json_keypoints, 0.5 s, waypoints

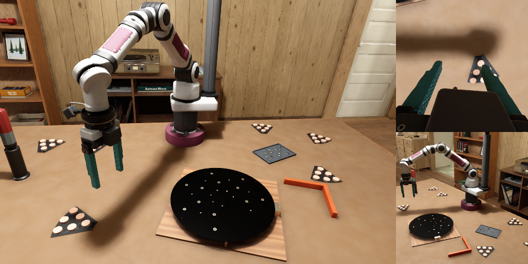R 425 -241 137, 0 1 -100, 81 -59 -1, 67. Camera 951 -117 520, -88 16 -46, 16 99 4
{"arm": {"points": [425.5, -242.4, 257.1, 390.0, -215.6, 137.4, 460.1, -267.1, 136.7]}}

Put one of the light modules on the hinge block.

{"arm": {"points": [434.1, -322.3, 169.8, 393.3, -309.4, 49.5, 476.0, -336.5, 50.0]}}
